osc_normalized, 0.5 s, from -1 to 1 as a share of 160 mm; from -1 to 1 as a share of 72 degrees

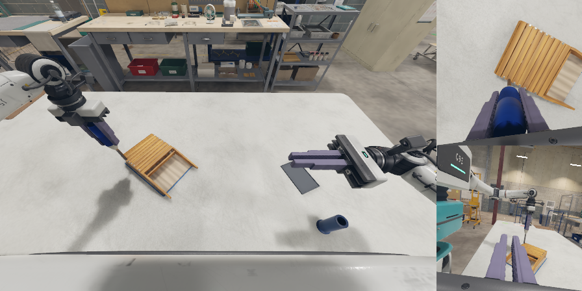R 339 -193 304, 0 100 0, 100 0 0, 10. L 489 406 195, 1 0 -100, -1 -100 0, 37. Base. Head 0 52. Camera 145 0 611, 62 0 -79, 0 -100 0

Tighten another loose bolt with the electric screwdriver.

[0.000, 0.000, 0.000, 0.000, 0.000, 0.000, 0.85, 0.001, 0.000, -0.004, 0.000, 0.000, 0.000, 1.00, 0.000, 0.000, 0.000, 0.000, 0.000]
